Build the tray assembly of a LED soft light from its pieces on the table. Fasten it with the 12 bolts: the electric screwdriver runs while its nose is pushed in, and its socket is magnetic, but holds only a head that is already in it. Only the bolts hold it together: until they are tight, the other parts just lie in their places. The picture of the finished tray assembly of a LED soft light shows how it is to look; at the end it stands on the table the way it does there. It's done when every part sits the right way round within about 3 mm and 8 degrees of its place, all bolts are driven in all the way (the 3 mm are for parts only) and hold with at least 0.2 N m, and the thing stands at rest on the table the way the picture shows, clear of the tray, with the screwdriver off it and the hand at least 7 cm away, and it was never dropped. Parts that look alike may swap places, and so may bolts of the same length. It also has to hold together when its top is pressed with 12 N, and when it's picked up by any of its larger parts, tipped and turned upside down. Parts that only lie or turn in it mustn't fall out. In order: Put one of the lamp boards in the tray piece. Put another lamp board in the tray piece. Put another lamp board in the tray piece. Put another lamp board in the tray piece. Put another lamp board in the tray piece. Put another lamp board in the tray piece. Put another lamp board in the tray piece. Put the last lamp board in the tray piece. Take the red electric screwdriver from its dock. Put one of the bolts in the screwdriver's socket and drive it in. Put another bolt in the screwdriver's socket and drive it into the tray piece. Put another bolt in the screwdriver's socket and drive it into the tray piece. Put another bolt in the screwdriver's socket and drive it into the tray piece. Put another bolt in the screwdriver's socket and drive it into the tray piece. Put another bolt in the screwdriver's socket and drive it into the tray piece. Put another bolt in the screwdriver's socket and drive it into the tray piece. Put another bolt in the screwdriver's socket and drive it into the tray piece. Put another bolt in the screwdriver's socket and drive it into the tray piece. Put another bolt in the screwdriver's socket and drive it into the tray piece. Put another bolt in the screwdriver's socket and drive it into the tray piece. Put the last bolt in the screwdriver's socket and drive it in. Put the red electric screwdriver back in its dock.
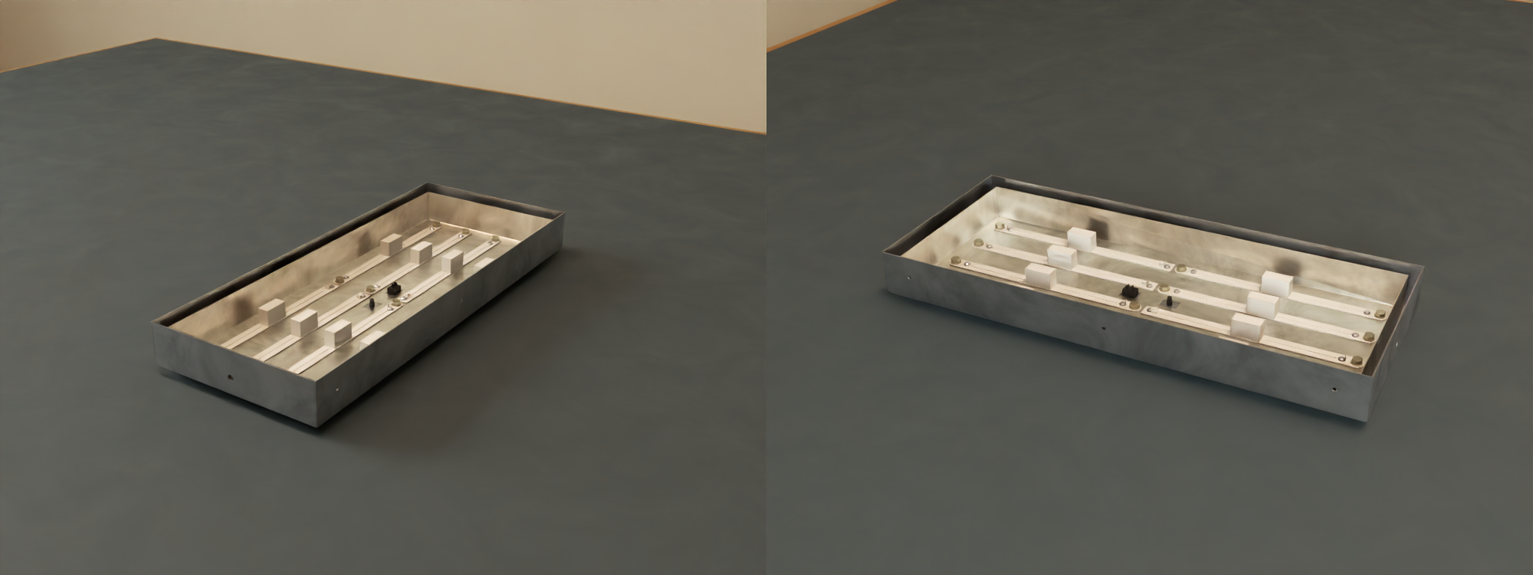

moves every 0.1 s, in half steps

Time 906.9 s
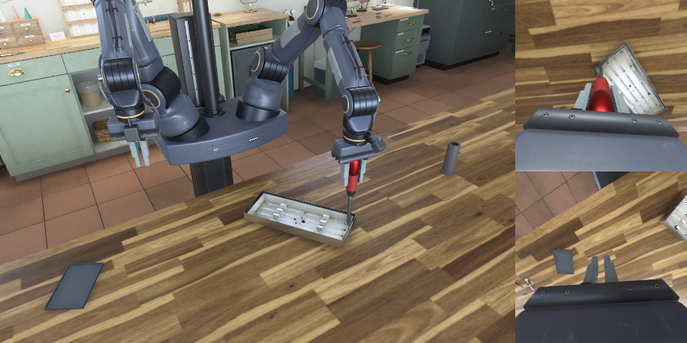C532 R419621457500600499599500515011e402516518 L557646464499600500405499468035e544546529

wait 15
L499498502
L497500501
hold
L498500504
L500500504
L500500504
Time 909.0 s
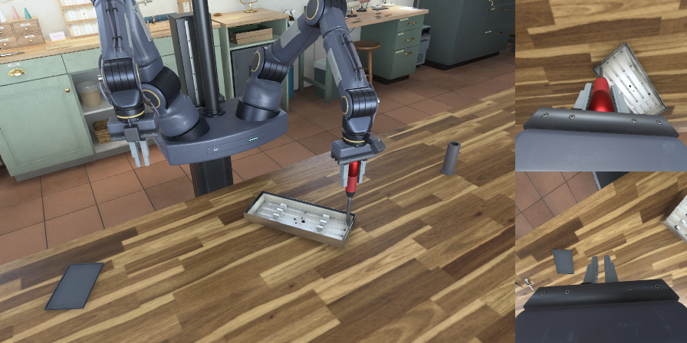C532 R419621457500600499599500515011e402516518 L556647464499600500405499468035e544546528

L498500504
hold
L499498502
L499498502
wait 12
L501498503
hold
L502500501
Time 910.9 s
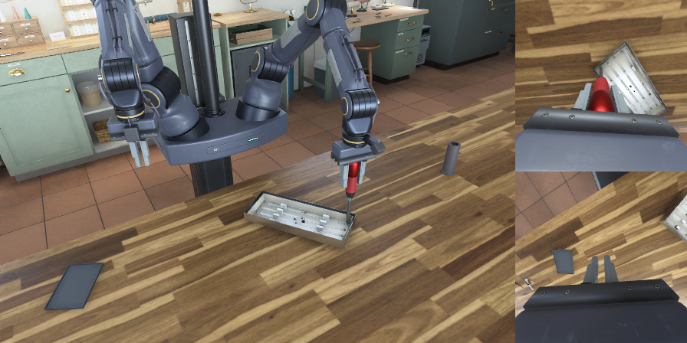C532 R419621457500600499599500515011e402516518 L556648464499600500405499468035e544547528

L499502502
hold
hold
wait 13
L501500503
L502504501
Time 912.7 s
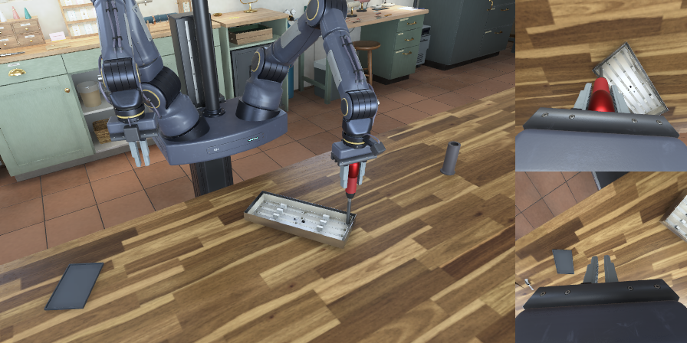C532 R419620457500600499599500515011e402516518 L556648464499600500405499468035e544547528

L502510501
L502512501
L502512501
hold
hold
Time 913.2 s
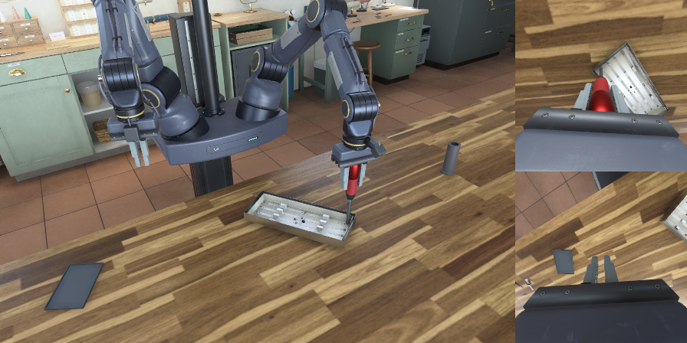C532 R419621457500600499599500515011e402516518 L557649464499600501405499468035e545548527

hold
hold
hold
hold
hold
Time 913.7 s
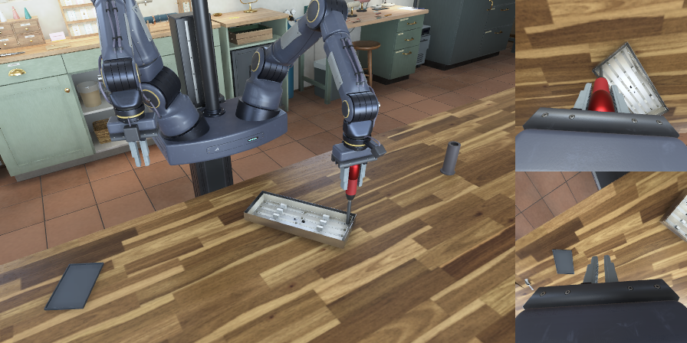C532 R419621457500600499599500515011e402516518 L557649464499600501405499468035e545548527

hold
hold
hold
hold
L500508500
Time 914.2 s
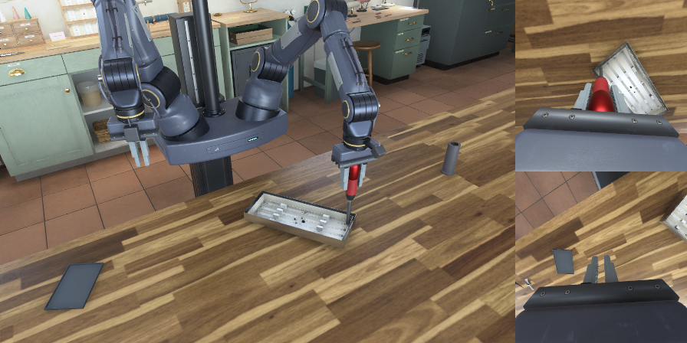C532 R419621457500600499599500515011e402516518 L557649464499600501405499468035e545548527

hold
L502508501
L504508502498500499500
hold
hold
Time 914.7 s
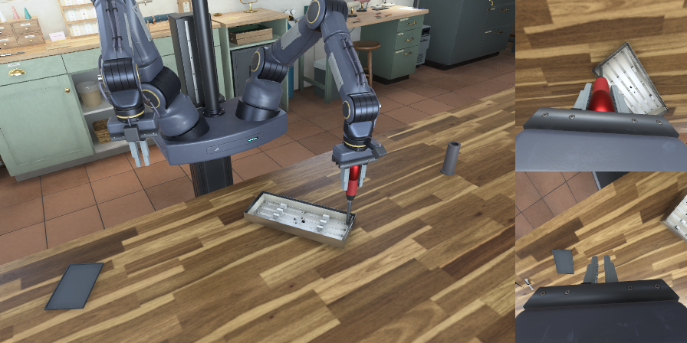C532 R419621457500600499599500515011e402516518 L557650464498600501405499468035e545549527

hold
hold
hold
L499508502
hold
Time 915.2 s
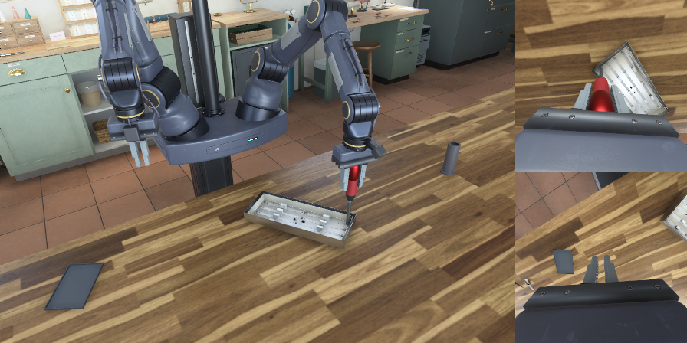C532 R419620457500600499599500515011e402516518 L557650464499600501405499468035e545549527

hold
L501508503
hold
hold
hold
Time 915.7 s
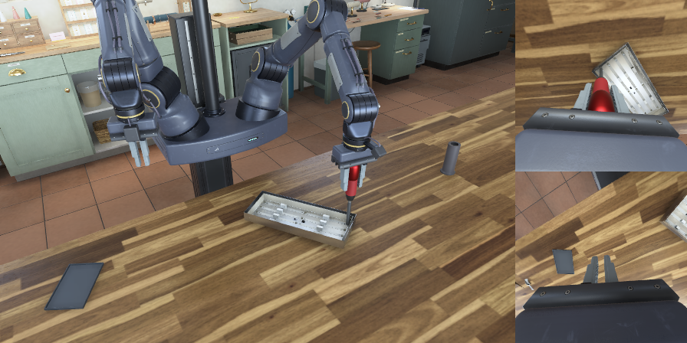C532 R419621457500600499599500515011e402516518 L557650464499600501406499467035e545548527

L500508504
hold
hold
L502508505
hold
hold
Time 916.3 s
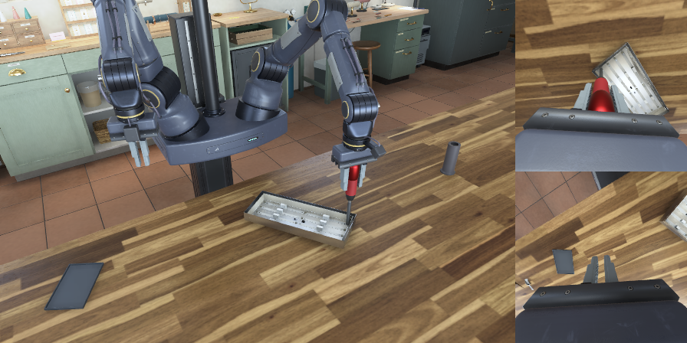C532 R419621457500600499599500515011e402516518 L557650464499600500405499468035e545548527

L501508503
hold
L501504503
L500498504
L500494506
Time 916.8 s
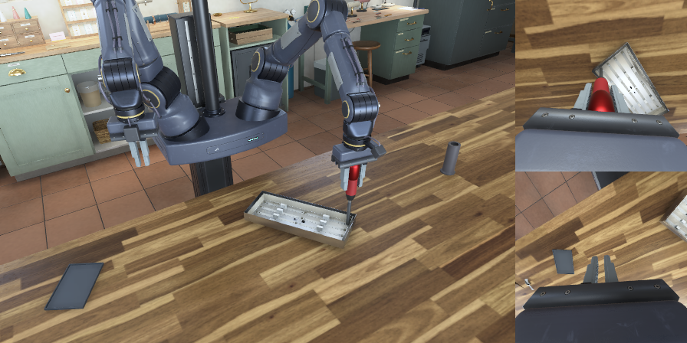C532 R419621457500600499599500515011e402516518 L557649464499600500405499468035e545548527

L500496506
hold
hold
hold
hold
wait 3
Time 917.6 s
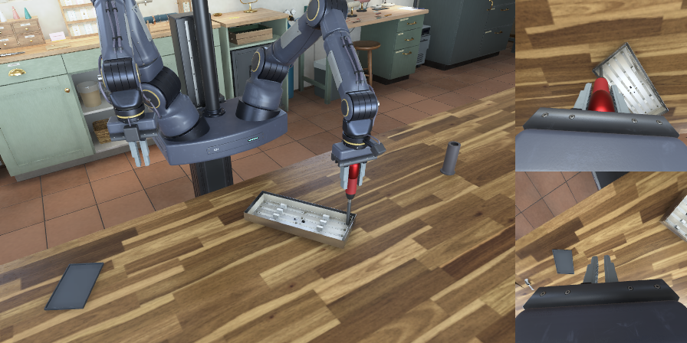C532 R419621457500600499599500515011e402516518 L557649464499600499405499468035e545547528

hold
hold
hold
hold
hold
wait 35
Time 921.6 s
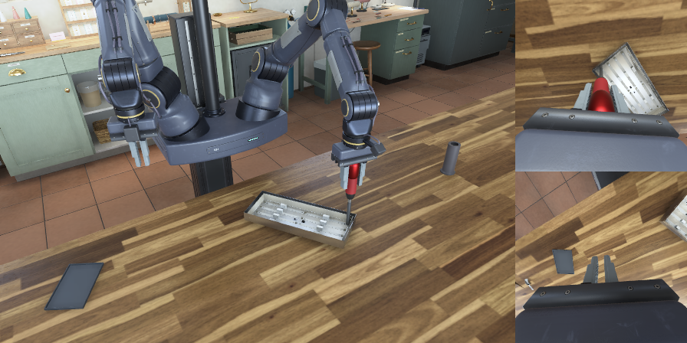C532 R419621457500600499599500515011e402516518 L557649464499600499405499468035e545547528

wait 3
L498500504501500498500
L493500508499500491500
L482500512496500483500
L474502517490500477500
L468504520488500471500
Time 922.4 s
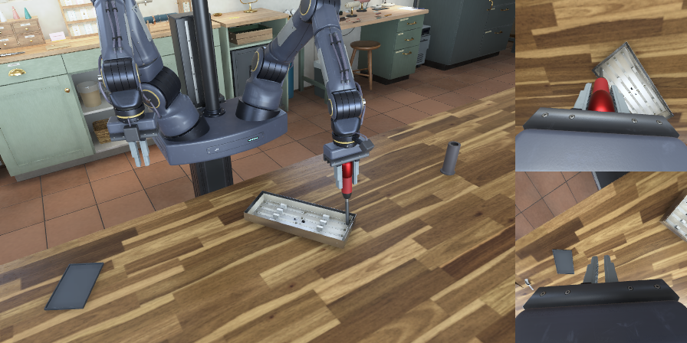C532 R419621457500600499599500515011e402516518 L553649466510599494406507468035e538542529

L464506520488500471500
L466508519489500474500
L474510517492500477500
L481506514493500484500
L489498511497498490500
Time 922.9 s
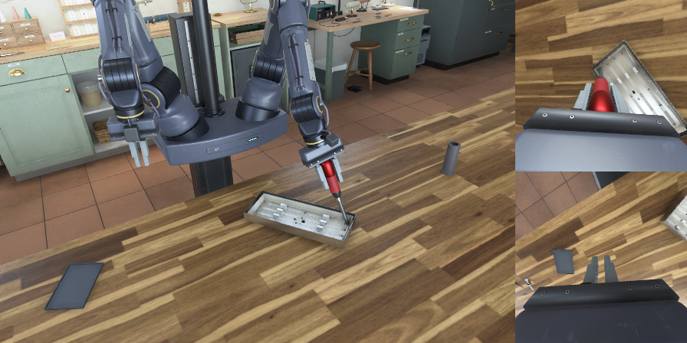C532 R419621457500600500599500515011e402516518 L545651470533593482409526466035e517535527

L497488507
L502474505
L507458503501500503500
L525444508501502507500
L548438515504500510500
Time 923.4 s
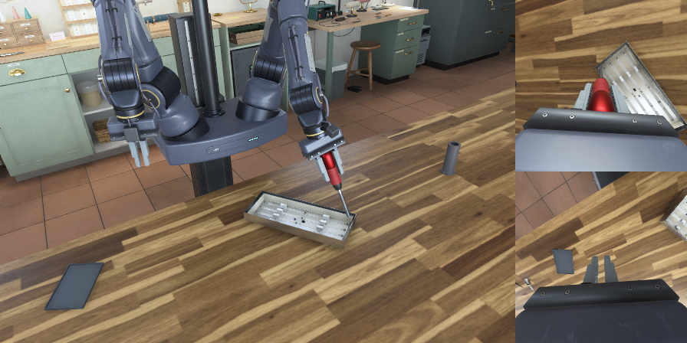C532 R419621457500600500599500515011e402516518 L547643471532593484409525466035e520531533

L572448520506500511500
L585460526505500513500
L592466529505500513500
L592466529505500513500
L593464527508500512500
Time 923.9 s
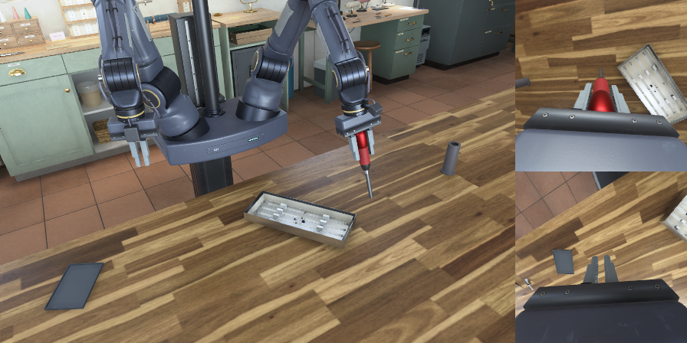C532 R419620457500600499599500515011e402516518 L567633477522597489407517467035e539530544

L592460524506500511500
L593460525505500513500
L595462528505500513500
L589466530508500512500
L586466528508500512500
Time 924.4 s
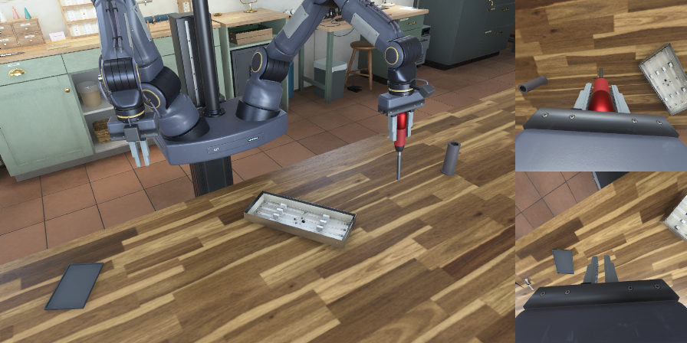C532 R419620457500600499599500515011e402516518 L595623484508600496405507468035e551536548

L583468525506500511500
L581472524504500510500
L560480518503500508500
L539484511502500505500
L516490504
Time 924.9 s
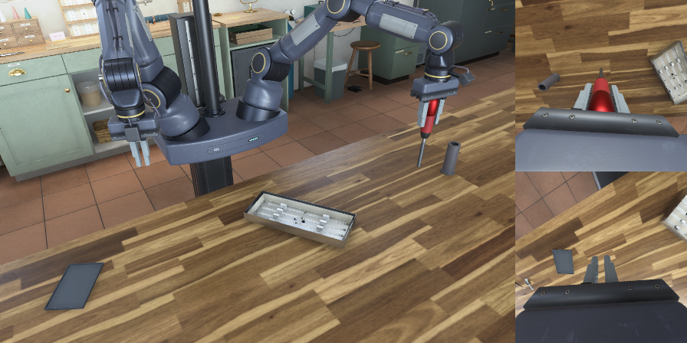C532 R419620457500600499599500515011e402516518 L613617489499600500405499469035e560546546

hold
L497496501
hold
hold
B500501500
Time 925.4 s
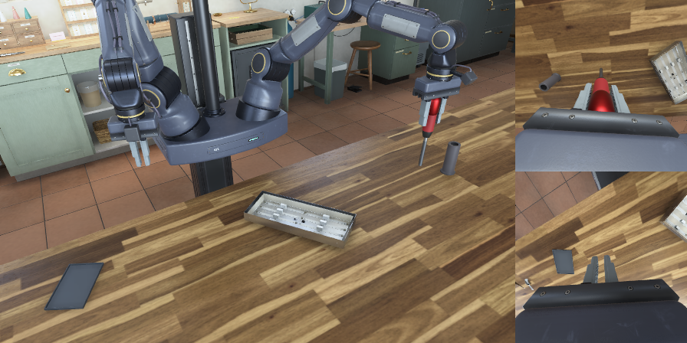C532 R419620457500600499599500515011e402516518 L613617489499600500405499469035e561546546

B498509500
B494521500
B491533500
B488544500
B485553500
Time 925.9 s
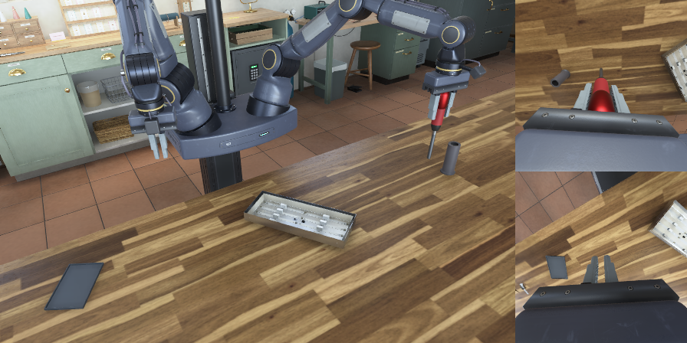C532 R431621468500600500599500515011e412516528 L625616501499600500405499469035e571546555

R502498505500500500500 B484557499
B484560499
B484559500
B484558500
B486549500
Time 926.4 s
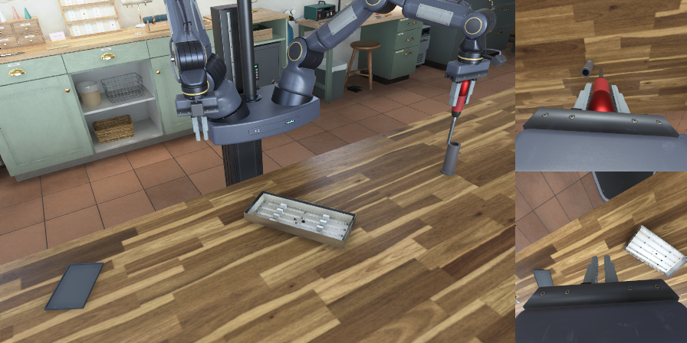C532 R455620491500600500599500515011e436516550 L650617523499600500405499469035e595546577

B489540500
B492529500
B496517500
hold
hold
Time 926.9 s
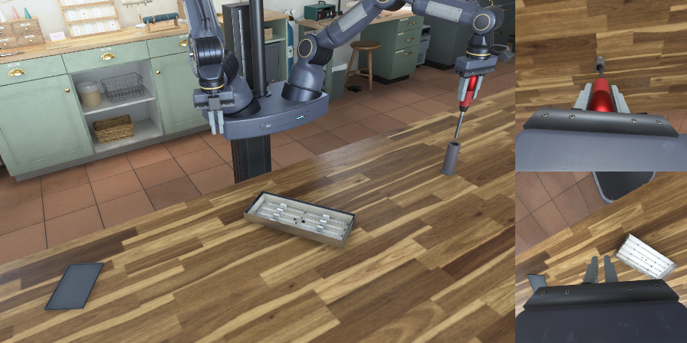C532 R464620498500600500599500515011e446516559 L658617530499600500405499469035e605546586

hold
hold
hold
hold
hold
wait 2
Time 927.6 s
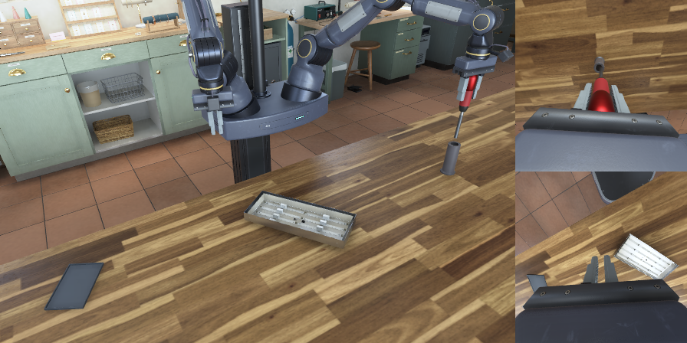C532 R463621498500600500599500515011e446516559 L657617530499600500405499469035e605546586

hold
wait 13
L500502504
L503512510
L504522512498500499500
L504528510
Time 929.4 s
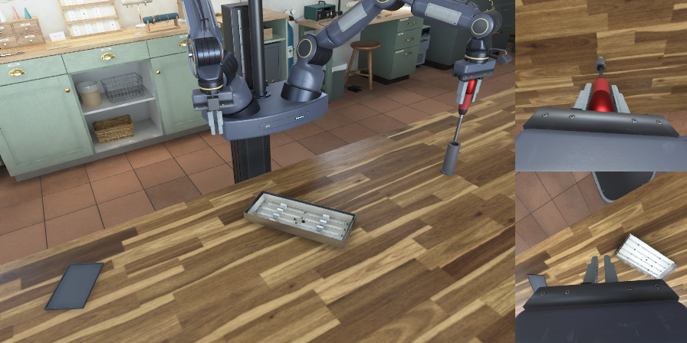C532 R463621498500600500599500515011e446516559 L658621531499600500405499469035e605546587

L503530508
L500534504
L497540503
L497550503
L497560501
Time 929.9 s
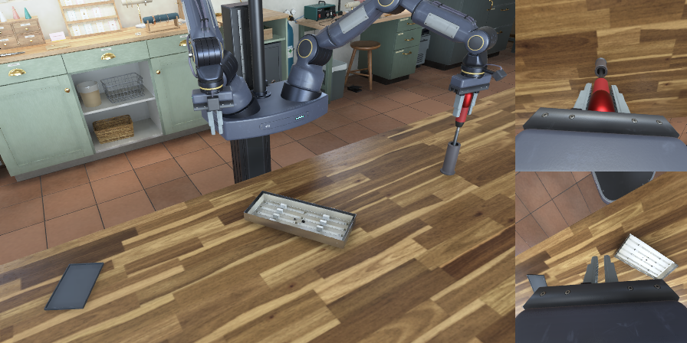C532 R463621498500600500599500515011e446516559 L658631532499600500405499469035e607549586

L497566501
L496562500
L496550500
L496536500
L497522501
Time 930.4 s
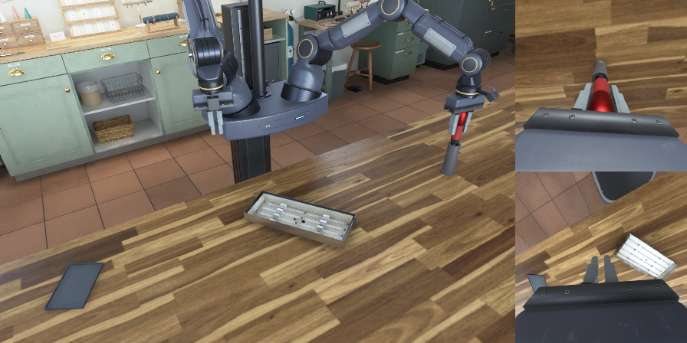C532 R463621498500600500599500515011e446516559 L658647532499600500405499469035e610554584

L498512504
L498510504
L497508503
hold
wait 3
L495502502501500503527
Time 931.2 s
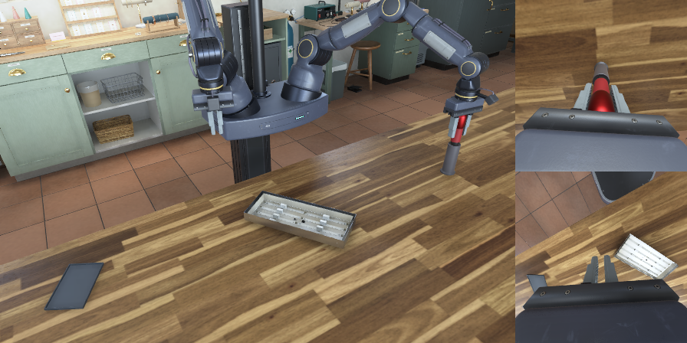C532 R463621498500600500599500515011e446516559 L658650532500600499405500469035e610555583

hold
hold
hold
L495498502500500500500
hold
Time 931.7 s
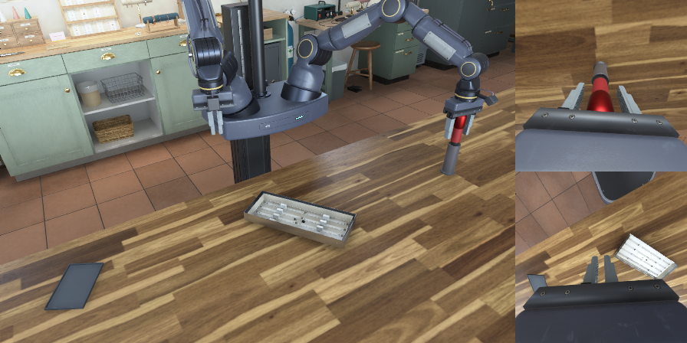C532 R463621498500600500599500515011e446516559 L658650532499600499405499469062e610556583

L499494502
L500478500
L500456500
L501434498
L503418499
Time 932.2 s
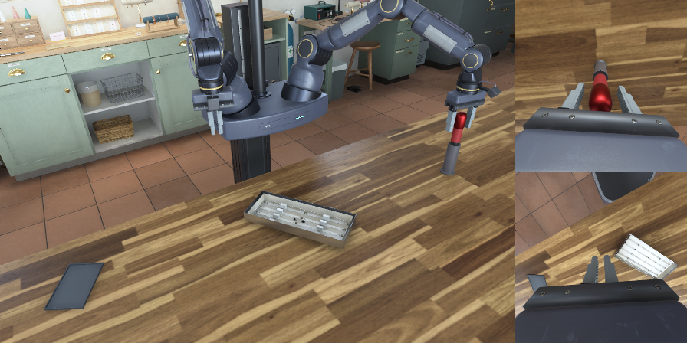C532 R463621498500600500599500515011e446516559 L658642532500600499405499469062e609552585

L503412499
L499418502
L498438504
L501456503
L499478502
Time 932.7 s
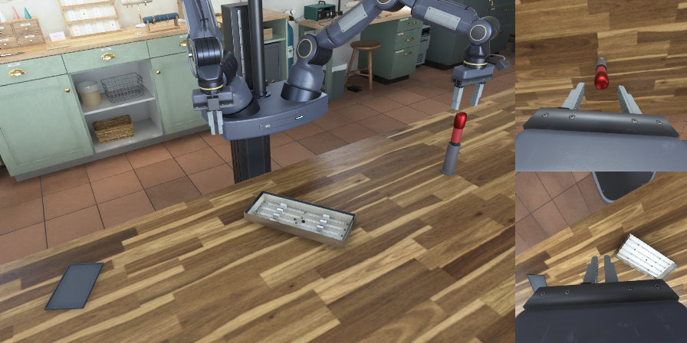C532 R463621498500600500599500515011e446516559 L658623532500600499405499469062e606547587

hold
hold
hold
hold
hold
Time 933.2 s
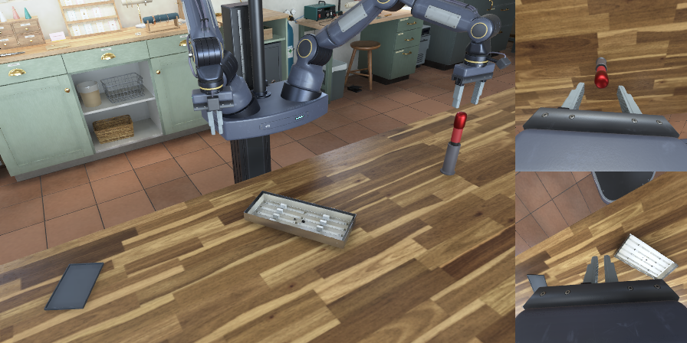C532 R463621498500600500599500515011e446516559 L658623532500600499405499469062e606547587

hold
hold
hold
hold
hold
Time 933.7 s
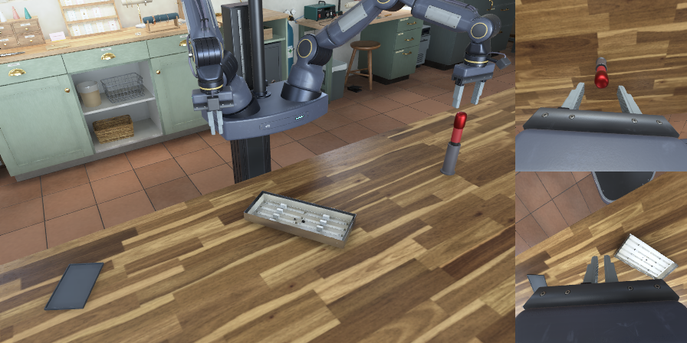C532 R463621498500600500599500515011e446516559 L658623532500600499405499469062e606547587

done
